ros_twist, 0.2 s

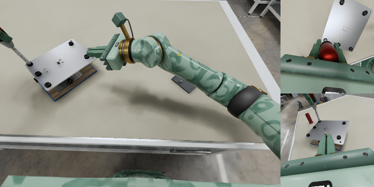R 526 169 156, 25 93 -28, 97 -26 0, 3. L 542 435 202, 23 -16 -96, -56 -83 0, 36. Base. Camera 198 3 454, 51 1 -86, 3 -100 0

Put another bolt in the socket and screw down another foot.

right_twist: {linear: {x: 0.000, y: 0.000, z: 0.000}, angular: {x: 0.00, y: 0.00, z: 0.00}}
right_gripper: {position: 0.000}
left_twist: {linear: {x: 0.000, y: -0.016, z: 0.059}, angular: {x: 0.01, y: 0.00, z: -0.04}}
left_gripper: {position: 0.000}
cmd_vel: {linear: {x: 0.000, y: 0.000}, angular: {z: 0.00}}
